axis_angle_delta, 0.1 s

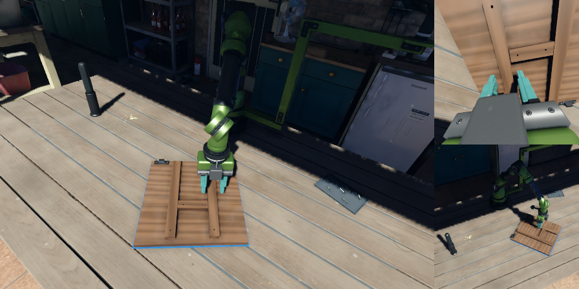R 387 186 55, 0 0 -100, 62 -79 0, 44. Camera 792 431 593, -67 -40 -62, -57 82 8

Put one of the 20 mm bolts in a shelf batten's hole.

position: -0.2 0.1 0.3; rotation: -0.30 0.63 -0.72 0.4
